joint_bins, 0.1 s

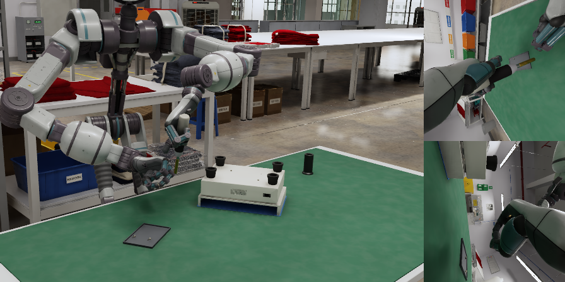R joints 73 44 -97 104 -52 -66 65, 766 -142 108, 88 -36 -31, 48 70 54, 0, tips 24 50 132, 28 66 135, 9 54 85. L joints 102 20 -87 79 68 -46 -49, 902 -90 268, 69 13 -72, 6 97 23, 0, tips 85 -118 98, 31 -51 99, 7 -52 90. Torso joints 500. Base. Camera 2297 -789 715, -84 47 -26, 48 88 3

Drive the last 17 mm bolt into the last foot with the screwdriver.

131 131 124 131 123 137 123 1 128 128 128 128 128 128 128 128 128 128 122 128 119 127 126 133 0 128 128 128 128 128 128 128 128 128 128 128 128 128
